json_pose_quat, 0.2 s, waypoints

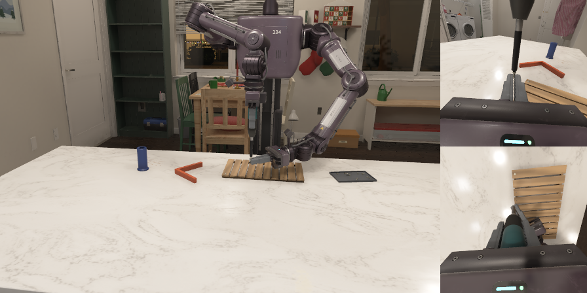R 529 -35 981, 0 0 -100, -100 0 0, 33. L 524 -28 837, 42 -90 -11, -90 -43 1, 2. Base. Camera 1741 43 1273, -94 -15 -30, -16 99 0
{"right": {"position": [0.529, -0.035, 0.981], "rotation": [0.000, 0.707, -0.707, 0.001], "gripper": 0.033}, "left": {"position": [0.524, -0.028, 0.837], "rotation": [0.360, 0.629, -0.397, 0.564], "gripper": 0.002}, "base": [0.000, 0.000, 0.000]}

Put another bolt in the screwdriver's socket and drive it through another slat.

{"right": {"position": [0.528, -0.036, 0.981], "rotation": [0.000, 0.707, -0.707, 0.000], "gripper": 0.000}, "left": {"gripper": 0.005}}
